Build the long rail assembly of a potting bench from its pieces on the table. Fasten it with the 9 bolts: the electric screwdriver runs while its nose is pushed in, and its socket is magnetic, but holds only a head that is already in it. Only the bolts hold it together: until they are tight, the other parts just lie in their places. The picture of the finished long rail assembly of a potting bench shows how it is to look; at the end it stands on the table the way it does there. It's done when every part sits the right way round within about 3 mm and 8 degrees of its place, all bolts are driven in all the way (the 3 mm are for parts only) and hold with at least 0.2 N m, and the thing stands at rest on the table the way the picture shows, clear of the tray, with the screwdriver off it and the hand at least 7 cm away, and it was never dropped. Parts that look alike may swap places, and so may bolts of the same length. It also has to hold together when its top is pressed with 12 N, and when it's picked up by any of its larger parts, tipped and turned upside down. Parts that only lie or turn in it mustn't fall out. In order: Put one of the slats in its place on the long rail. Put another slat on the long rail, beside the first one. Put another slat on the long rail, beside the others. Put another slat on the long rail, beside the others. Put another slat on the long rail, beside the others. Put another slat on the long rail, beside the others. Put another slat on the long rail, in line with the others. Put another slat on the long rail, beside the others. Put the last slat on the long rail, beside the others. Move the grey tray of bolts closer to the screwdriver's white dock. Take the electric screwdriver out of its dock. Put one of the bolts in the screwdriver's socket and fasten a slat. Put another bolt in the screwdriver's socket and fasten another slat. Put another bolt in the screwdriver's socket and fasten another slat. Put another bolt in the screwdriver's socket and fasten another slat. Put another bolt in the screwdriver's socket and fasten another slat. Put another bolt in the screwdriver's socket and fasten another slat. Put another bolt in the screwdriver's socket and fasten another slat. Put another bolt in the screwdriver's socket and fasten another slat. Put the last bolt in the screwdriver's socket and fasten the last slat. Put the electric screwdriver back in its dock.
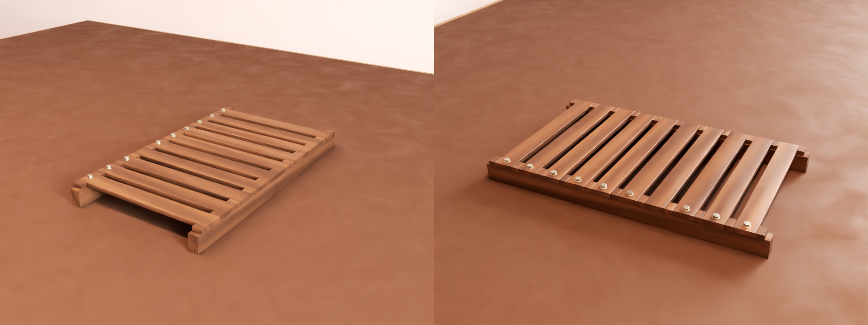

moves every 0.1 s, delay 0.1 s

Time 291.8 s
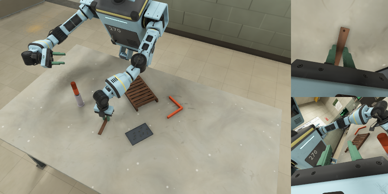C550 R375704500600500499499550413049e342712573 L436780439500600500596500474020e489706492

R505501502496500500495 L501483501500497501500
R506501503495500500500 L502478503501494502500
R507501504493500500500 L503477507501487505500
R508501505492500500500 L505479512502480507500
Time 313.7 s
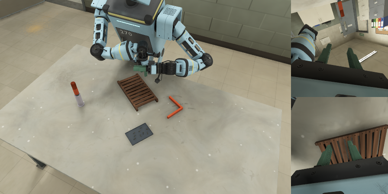C550 R497756521504600495550494414046e420719535 L482707482400500501499450413046e598729523

hold
hold
hold
hold
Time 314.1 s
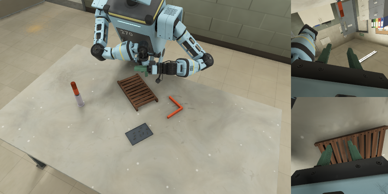C550 R497756521504600494550493414046e421719535 L482707482400500501499450413046e598729523

hold
hold
L500500500
hold
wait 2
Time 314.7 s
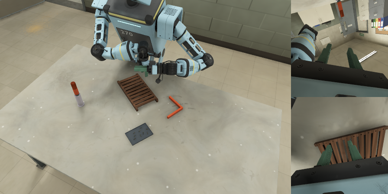C550 R497756521504600494550493414046e421719535 L482707482400500501499450413046e598729523

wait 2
L500501499499500499540
L500503495496501497540
L500507490492501494540
L500513484487502490540
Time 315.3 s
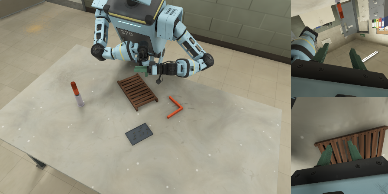C550 R497756521504600494550493414046e421719535 L482709480400505501496445417076e598728521

L500517479481503486534
L500521474477505483500
L501525470474506481500
L503526468474508480500
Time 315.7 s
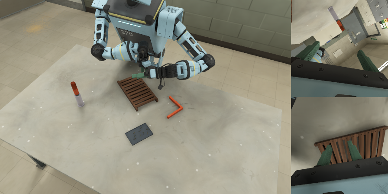C550 R497756521504600494550493414046e421719535 L482718469405530503475424440110e596722510

L504525468475510480500
L503524467476512480500
L502524467477514480500
L502525468478516480500
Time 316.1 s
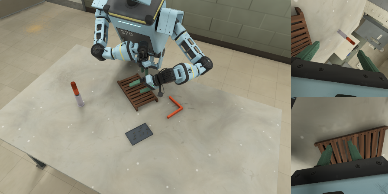C550 R497756521504600494550493414046e421719535 L484729454418558503443421477110e587719498

L502525469479517480500
L502523468480518480500
L502522468481520480500
L503523468483522480500
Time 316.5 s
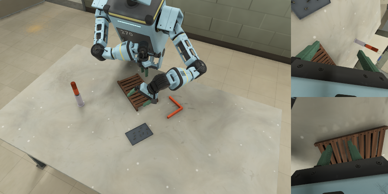C550 R497756521504600494550493414046e421719535 L485739440440580502421441518110e574716488

L503524468486523480500
L504523468488524480500
L505522468489524480500
L506521469490525480500
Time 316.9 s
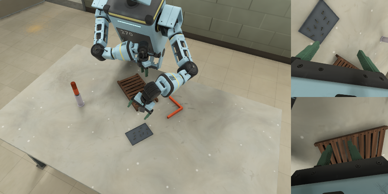C550 R497756521504600494550493414046e421719535 L487749426468595503422472556110e558710479

L505520470492525481500
L504518472494523483500
L503515477496519486500
L502510485498513490500
